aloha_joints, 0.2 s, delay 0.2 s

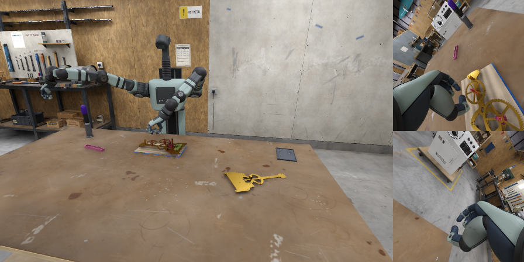R joints 125 34 -32 27 61 -62 5, 402 -709 252, 0 1 -100, -34 -94 -1, 5, tips 15 27 90, 15 53 92, 6 37 62, -9 34 55. L joints 123 13 32 83 -4 -33 -68, 556 13 90, 0 -4 -100, -24 97 -4, 6, tips 15 -27 90, 15 -53 92, 6 -37 62, -9 -34 55. Torso joints 598. Base. Camera 1679 339 526, -94 -7 -34, -7 100 0
[2.154, 0.220, 0.566, 1.444, -0.078, -0.572, -1.180, 0.07, 0.015, -0.027, 0.090, 0.015, -0.053, 0.092, 0.006, -0.037, 0.062, -0.009, -0.034, 0.055, 2.189, 0.593, -0.563, 0.478, 1.067, -1.087, 0.091, 0.06, 0.015, 0.027, 0.090, 0.015, 0.053, 0.092, 0.006, 0.037, 0.062, -0.009, 0.034, 0.055, 0.598, 0.000, 0.000, 0.000]

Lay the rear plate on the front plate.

[2.154, 0.222, 0.565, 1.446, -0.079, -0.572, -1.181, 0.07, 0.015, -0.027, 0.090, 0.015, -0.053, 0.092, 0.006, -0.037, 0.062, -0.009, -0.034, 0.056, 2.193, 0.592, -0.559, 0.481, 1.074, -1.081, 0.087, 0.06, 0.015, 0.027, 0.090, 0.015, 0.052, 0.091, 0.006, 0.037, 0.062, -0.009, 0.034, 0.056, 0.598, 0.005, 0.066, 0.000]
